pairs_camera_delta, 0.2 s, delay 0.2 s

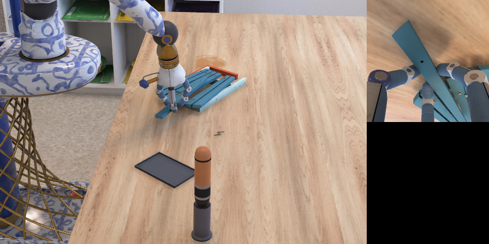R -27 -54 1888, 10 78 61, 2 -62 79, 26, tips 0 -20 146, 20 12 147, -17 10 146. Base. Camera 903, 0 -88 -48

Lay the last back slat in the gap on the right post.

position x=+0 y=+8 z=+5 rotation rx=+0.3 ry=+0.4 rz=-0.5 grip=-14 thumb thumb_x=+0 thumb_y=+2 thumb_z=-1 index index_x=-8 index_y=-5 index_z=-3 middle middle_x=+4 middle_y=+1 middle_z=-1 | base forward=+0 left=+0 turn_left=+0.0
